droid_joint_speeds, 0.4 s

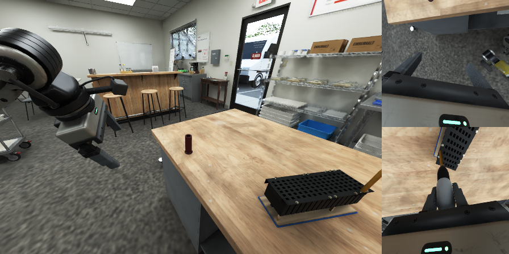R joints 125 57 -118 65 -79 85 -143, 540 -469 275, 27 -5 -96, 52 85 10, 35. L joints 97 76 -58 134 -83 103 -1, 347 280 290, 42 0 -91, -78 -51 -36, 108. Torso joints 333. Base. Camera 129 22 476, 87 22 -45, 24 -97 0

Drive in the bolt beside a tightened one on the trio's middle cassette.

[-0.02, 0.02, 0.00, 0.04, -0.01, -0.03, 0.02, 0.78, 0.00, -0.01, 0.00, 0.00, 0.00, 0.00, 0.00, 0.02, 0.000, 0.000, 0.000, 0.000]
